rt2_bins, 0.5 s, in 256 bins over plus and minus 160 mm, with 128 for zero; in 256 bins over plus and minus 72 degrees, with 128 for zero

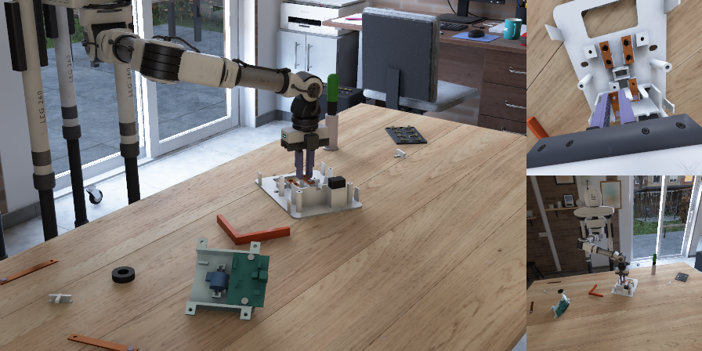R 743 172 71, 0 0 -100, 49 87 0, 15. Base. Camera 1749 -1290 779, -57 73 -37, 79 61 0

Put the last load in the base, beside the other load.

0 127 128 120 128 128 128 254 128 128 128
